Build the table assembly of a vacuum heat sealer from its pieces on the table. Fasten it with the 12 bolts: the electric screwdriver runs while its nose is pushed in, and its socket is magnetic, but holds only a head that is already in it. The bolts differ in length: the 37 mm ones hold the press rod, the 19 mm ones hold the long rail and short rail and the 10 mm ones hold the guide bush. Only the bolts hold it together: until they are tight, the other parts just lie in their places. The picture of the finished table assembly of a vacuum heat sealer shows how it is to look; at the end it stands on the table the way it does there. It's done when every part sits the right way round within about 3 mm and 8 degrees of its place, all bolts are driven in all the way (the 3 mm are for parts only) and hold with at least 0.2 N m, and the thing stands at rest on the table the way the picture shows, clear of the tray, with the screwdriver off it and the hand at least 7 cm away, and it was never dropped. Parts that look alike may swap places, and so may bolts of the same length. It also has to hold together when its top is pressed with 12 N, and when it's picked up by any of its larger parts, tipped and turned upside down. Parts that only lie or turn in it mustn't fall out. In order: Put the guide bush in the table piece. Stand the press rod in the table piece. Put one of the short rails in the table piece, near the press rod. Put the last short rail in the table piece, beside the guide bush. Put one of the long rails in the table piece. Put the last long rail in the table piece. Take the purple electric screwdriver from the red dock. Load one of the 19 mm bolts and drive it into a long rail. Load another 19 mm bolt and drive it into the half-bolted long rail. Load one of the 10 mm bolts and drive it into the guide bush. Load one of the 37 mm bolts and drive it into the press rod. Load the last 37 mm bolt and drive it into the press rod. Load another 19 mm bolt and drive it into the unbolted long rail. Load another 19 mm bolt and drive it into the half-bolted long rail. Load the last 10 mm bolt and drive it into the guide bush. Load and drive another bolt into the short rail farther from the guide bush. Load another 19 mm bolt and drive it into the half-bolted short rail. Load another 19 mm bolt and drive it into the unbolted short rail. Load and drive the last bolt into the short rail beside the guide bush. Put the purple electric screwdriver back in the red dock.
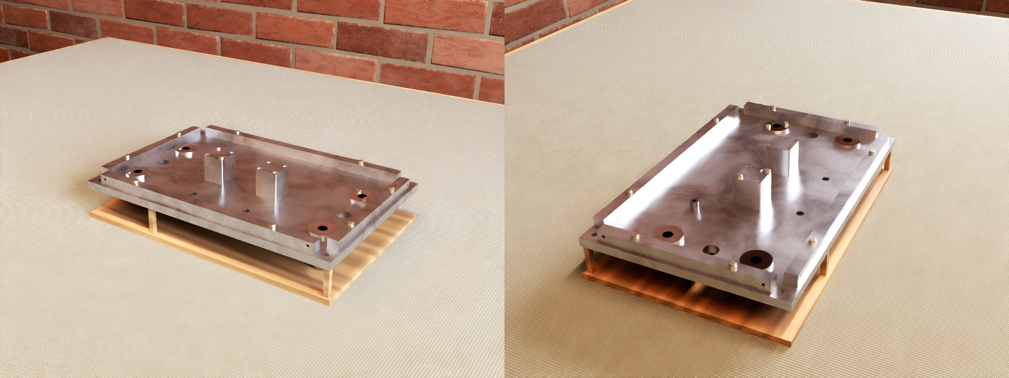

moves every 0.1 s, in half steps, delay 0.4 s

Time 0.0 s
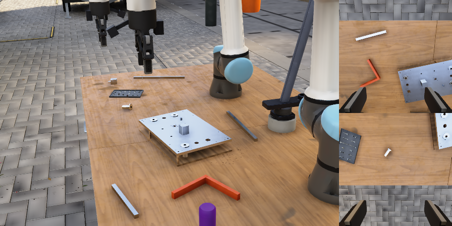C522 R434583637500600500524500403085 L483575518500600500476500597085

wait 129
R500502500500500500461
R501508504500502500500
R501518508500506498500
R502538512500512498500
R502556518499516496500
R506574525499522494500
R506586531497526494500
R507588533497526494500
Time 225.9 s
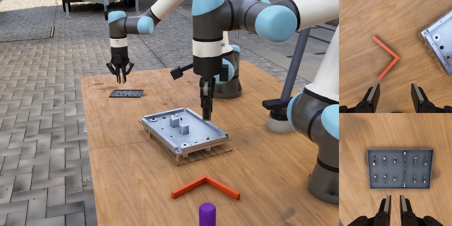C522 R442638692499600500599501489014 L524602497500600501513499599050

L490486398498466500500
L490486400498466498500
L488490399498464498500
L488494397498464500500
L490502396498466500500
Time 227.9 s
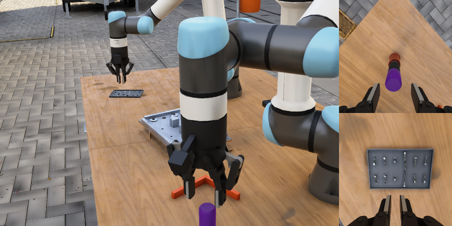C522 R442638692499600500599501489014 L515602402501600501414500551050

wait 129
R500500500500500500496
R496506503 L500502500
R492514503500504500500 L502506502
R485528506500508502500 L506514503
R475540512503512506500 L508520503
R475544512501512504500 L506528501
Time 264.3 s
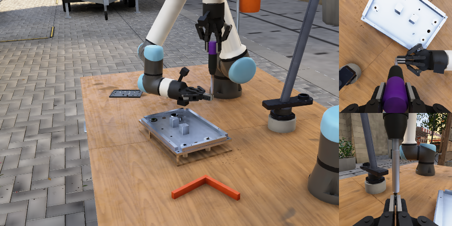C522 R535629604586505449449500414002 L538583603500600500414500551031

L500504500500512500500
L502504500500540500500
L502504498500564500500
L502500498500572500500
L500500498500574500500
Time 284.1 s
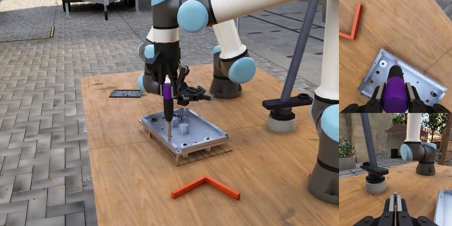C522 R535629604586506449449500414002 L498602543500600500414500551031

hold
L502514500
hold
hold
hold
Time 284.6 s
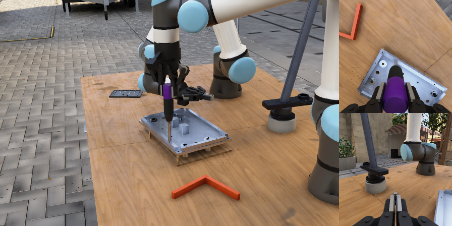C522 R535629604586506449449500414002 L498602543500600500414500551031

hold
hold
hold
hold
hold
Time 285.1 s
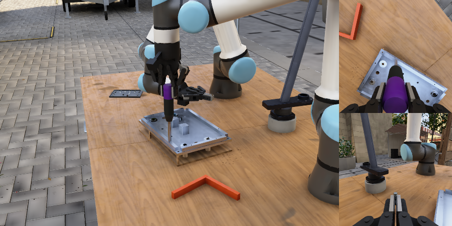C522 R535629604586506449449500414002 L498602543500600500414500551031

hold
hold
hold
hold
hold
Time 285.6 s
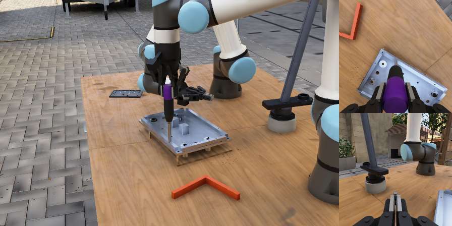C522 R535629604586506449449500414002 L498602543500600500414500551031

hold
hold
hold
hold
hold
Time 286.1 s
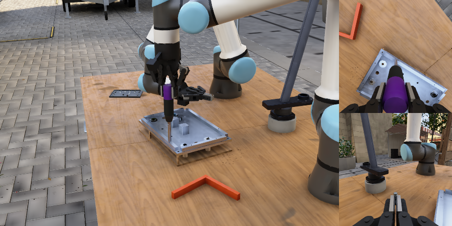C522 R535629604586506449449500414002 L498602543500600500414500551031

hold
hold
hold
L500508500
L500502500
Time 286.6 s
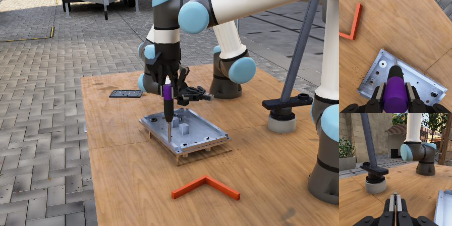C522 R535629604586506449449500414002 L498602543500600500414500551031

L500498500
L502498500
L502500500
hold
L500504500
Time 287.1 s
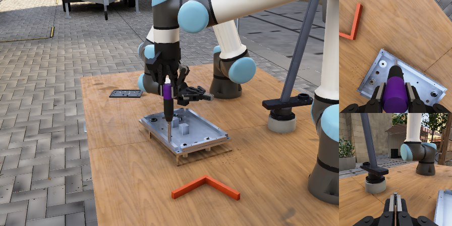C522 R535629604586506449449500414002 L498602543500600500414500551031

L500508500
L500512500
L500514500
L500512500
hold
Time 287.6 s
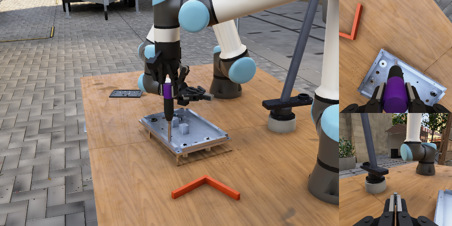C522 R535629604586506449449500414002 L498601543500600500414500551031

hold
hold
hold
hold
hold
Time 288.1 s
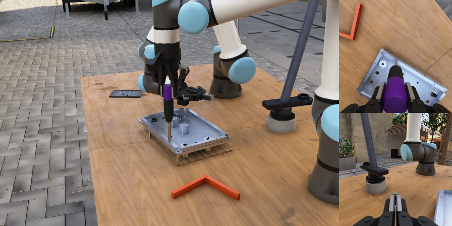C522 R535629604586506449449500414002 L498602543500600500414500551031

hold
hold
hold
hold
hold
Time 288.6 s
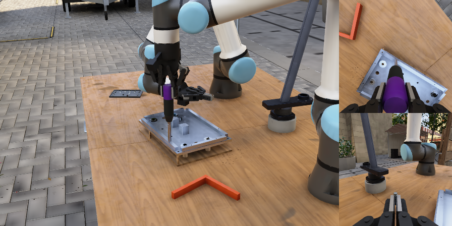C522 R535629604586506449449500414002 L498602543500600500414500551031

hold
hold
hold
hold
hold
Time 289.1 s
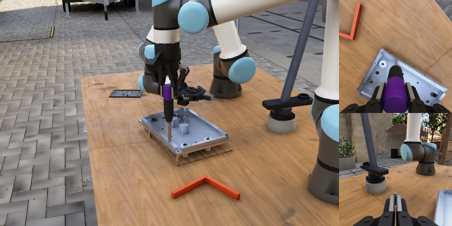C522 R535629604586506449449500414002 L498602543500600500414500551031

hold
L502510500
hold
hold
hold
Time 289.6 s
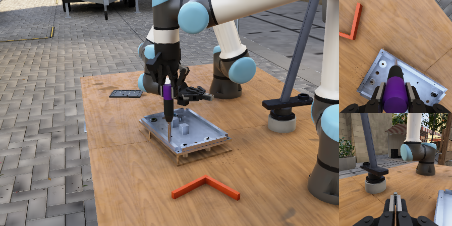C522 R535629604586506449449500414002 L498602543500600500414500551031

hold
hold
hold
hold
hold
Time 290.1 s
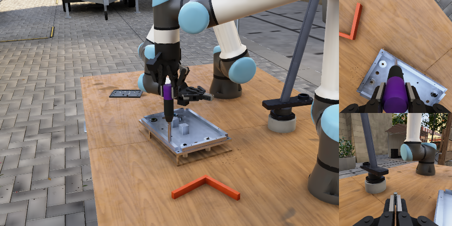C522 R535629604586506449449500414002 L498602543500600500414500551031

hold
hold
hold
L500508500
L500506500
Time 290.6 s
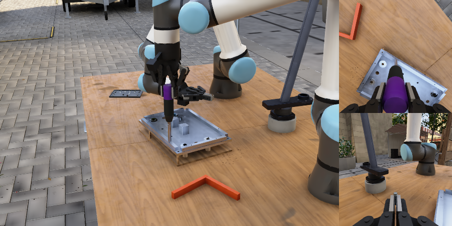C522 R535629604586506449449500414002 L498602543500600500414500551031

L502500502
L505492503
L510486517
L519478532
L534468554
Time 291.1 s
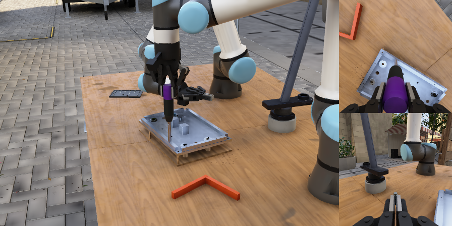C522 R535629604586506449449500414002 L498602543500600500414500551031

L544468569
L549470576
L551472576
L554470581
L554470581
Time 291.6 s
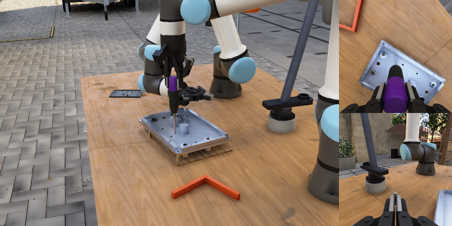C522 R535630604586506449449500414002 L504597551499600500414499551031

L551472580
L551470580
L552470582
L554470583
L554474581
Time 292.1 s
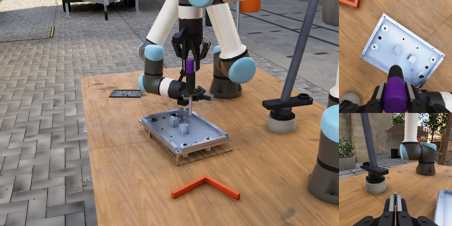C522 R535629604586506449449500414002 L518589573499600500414499551031

L551476580
L539486563
L526494543
L513500522
L505502509
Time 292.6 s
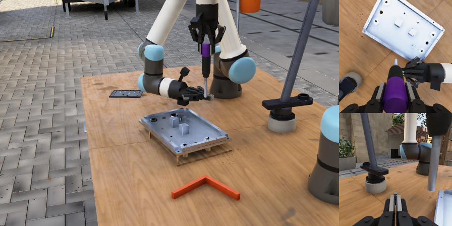C522 R535629604586506449449500414002 L533582595499600500414499551031

hold
L500500500
hold
hold
L500498500
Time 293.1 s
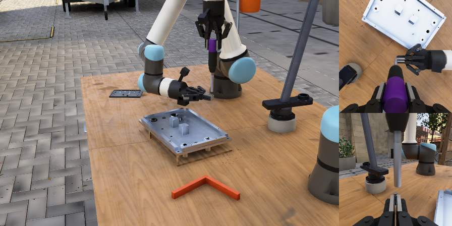C522 R535629604586506449449500414002 L538581603500600500414500551031

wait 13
L500502502
L502504502
L502506502
R500498498 L500506502
L500506502
R500500500 L500506500
L500506500
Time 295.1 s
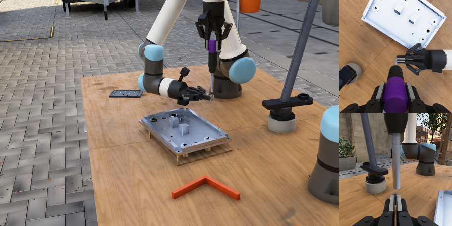C522 R535629604586506449449500414002 L538582604500600500414499551031

L500504500
L500504500
L500504500500504500500
R500498500 L500504500500528500500
L502504500500556500500
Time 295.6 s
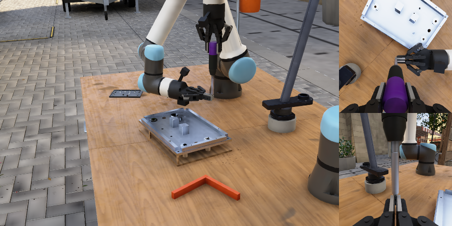C522 R535629604586506449449500414002 L538584604500600500414500551031

L502504498502572500500
L501504496502576500500
L499504496500576500500
L500504498500576500500
L500504498500574500500
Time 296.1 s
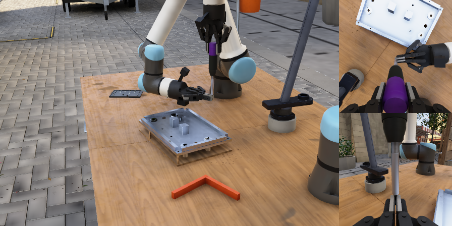C522 R535630604586506449449500414002 L539584604499600500427500568031

L500502500500564500500
L500502500500516500500
L500504502502466500500
L502504502502462500500
hold
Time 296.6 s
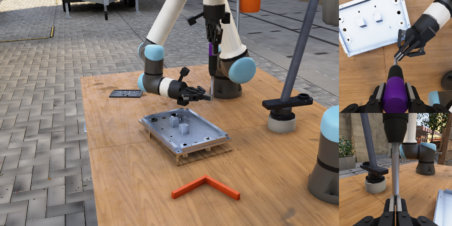C522 R535630604586506449449500414002 L539585603500600500488500599031

hold
hold
hold
hold
hold
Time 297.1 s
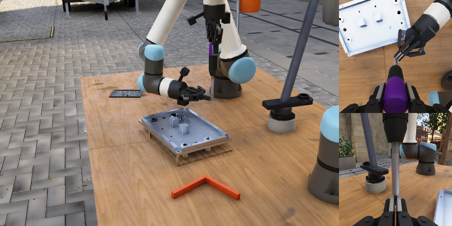C522 R535630604586506449449500414002 L539585603500600500481500598031

hold
hold
hold
hold
hold
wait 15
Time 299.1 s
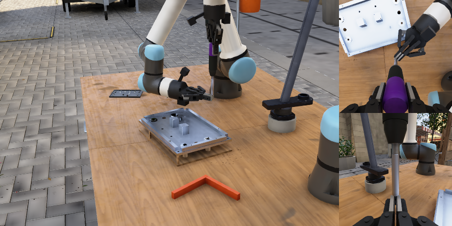C522 R535629604586506449449500414002 L539585603500600500481500598031

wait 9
R500500500500500498514
R500500500500500498506
hold
hold
hold
hold
hold
hold
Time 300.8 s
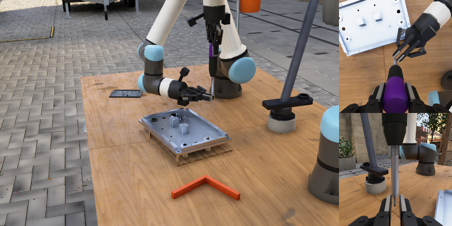C522 R535629604586506449449500414012 L539585603500600501481499598031

R498500500
R493498505 L500496500
R483498510 L500494500
R472500518504500501500 L500492498
R462504530509500505503 L498492498
R448506546519502507503 L494490499500498500500
R436510559528504510495 L485490496498494500500
R429512568536504513500 L470494490500488500500
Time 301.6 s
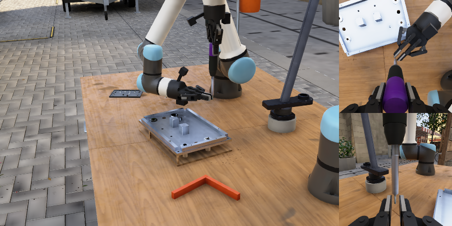C522 R533629605586506449449500414012 L539585603500600501481499598031

R427516573543504516500 L451500481500480500500
R428518575545506518500 L428506474500470500500
R428518577545510518500 L411510470500464500500
R431516572541510519500 L409512468500464500500
R431516572539512519500 L408512466498464502500
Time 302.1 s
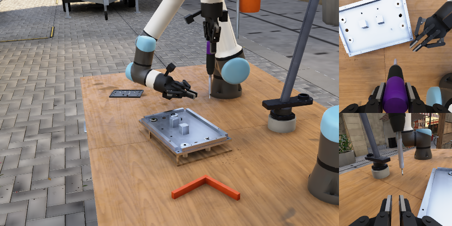C522 R518631619583522449445513417011 L535583602500600500477500597031

R429516572539514519500 L408512466498464502500
R426516575541516521500 L405512467500462502500
R424516577541518521500 L405512467500462502500
R428516575539520521500 L411512468500464500500
R429518572535520521500 L415514469500466500500
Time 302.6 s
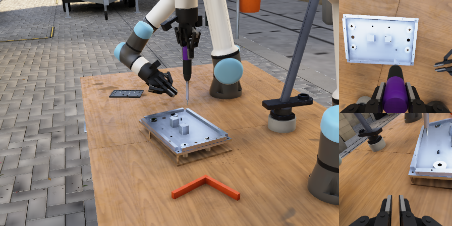C522 R499636639572554456434534433011 L512586594500600500447500585031

R429518570534520524500 L426516474500470502500
R427518573534522524500 L445516481500478502500
R426516575534524526500 L466516489500486502500
R424514577532526528500 L483514494
R424512575530526528500 L496508501498498500500
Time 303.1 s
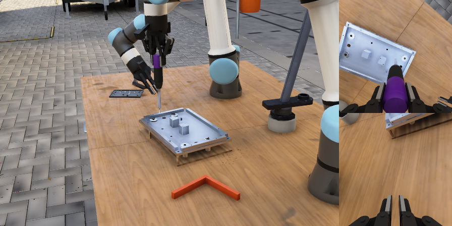C522 R479640660553578468417540460011 L487590585501600501421500562031

R424514577528528528500
R428514575526528529500 L502500500
R437512567524524527500
R449508552517520524500 L500498500
R463508537512514516500
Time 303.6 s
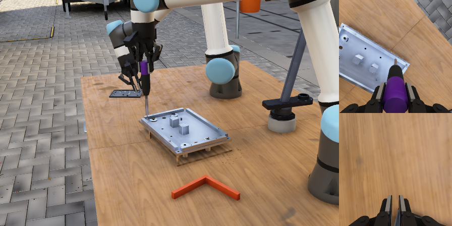C522 R459644681528595484404527492011 L478594582500600500414499551031

R477506523508508511500
R489502510
hold
R500500498502500502500
hold
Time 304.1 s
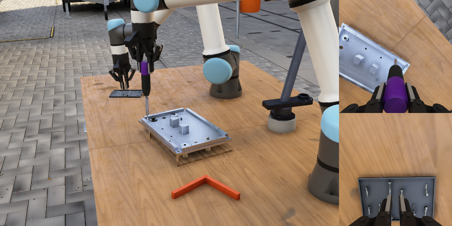C522 R443647697506600498401506515011 L479594582500600500414500551031

R500500500
hold
hold
hold
hold
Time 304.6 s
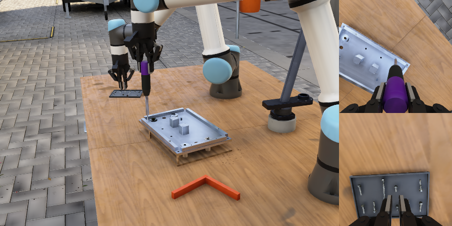C522 R442647698503600500401503517011 L479594582500600500414500551031

hold
hold
hold
hold
hold
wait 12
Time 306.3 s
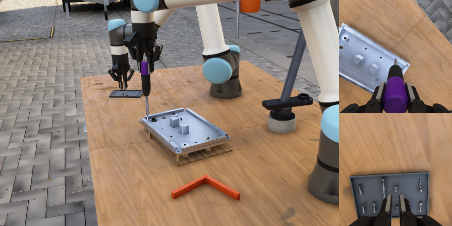C522 R442647698503600500401503517011 L479594582500600500414500551031

hold
R500504500 L500502502
R500508500 L498506502
R500512500 L500508502
R500512500 L500506500
R500510500 L500504500
R500508502 L500506500
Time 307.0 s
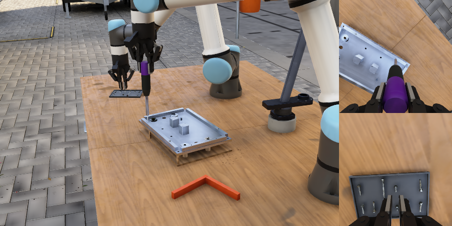C522 R442648698503600500401503517011 L479594582500600500414500551031

R500510502 L500506500
R500510500 L500506500
R500510500 L500506500
R498510500 L500506500
R500508500 L500506500
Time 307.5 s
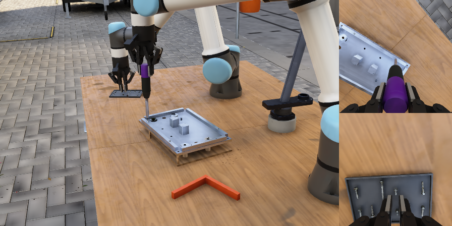C522 R442650699503600500401503517011 L478596582500600500414500551031

R500506500 L498504500
L498500498
R500502500500500500497 L500498498
L502498498
L504498499
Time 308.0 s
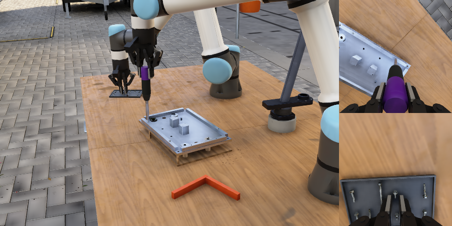C522 R442653699503600500401503517011 L478599582500600500414500551031

hold
L502498502
R500500498 L500498502
R499500496 L498498502
R499500496
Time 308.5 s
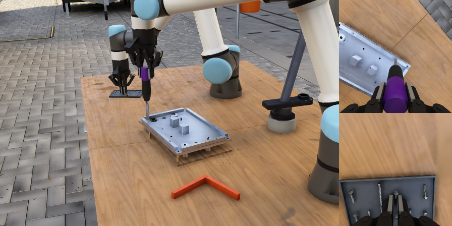C522 R442654699503600500401503517005 L479599582499600500414499551031

L498500500
R500500498 L498502498
R500502498 L500506498
L502508498
R500502500500500500495 L502508500
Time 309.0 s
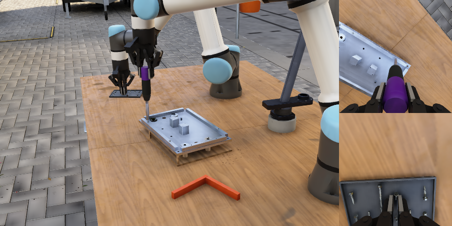C522 R442654698503600500401503517005 L479599583500600500414500551031

L500512500
L500516500
L500514500
hold
hold
